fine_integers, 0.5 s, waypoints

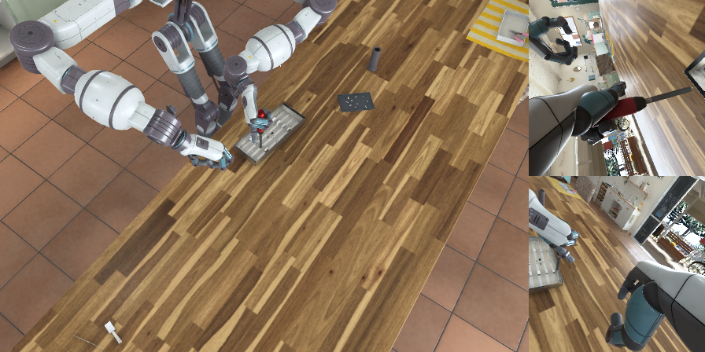R 558 -581 284, 0 0 -100, 86 51 0, 17, tips 25 32 133, 26 85 135, 9 55 93. L 617 -286 231, 87 30 -40, -33 95 -1, 0, tips 83 -118 98, 32 -40 86, 7 -40 75. Base. Camera 1125 -1093 1469, -30 42 -86, 82 58 0
55821,-58113,28358,15587,27235,10,1729,2454,3201,13301,2578,8465,13484,874,5474,9260,61661,-28624,23123,-3343,19648,2067,0,8328,-11810,9775,3167,-4007,8580,731,-3954,7485,0,0,0

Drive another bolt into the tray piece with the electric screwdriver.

55837,-58056,28375,15586,27234,27,1727,2453,3181,13303,2577,8477,13491,875,5392,9291,60778,-31633,18597,-3278,19545,1846,0,8292,-11731,9886,3169,-4226,7916,683,-4702,6983,-20,-22,0
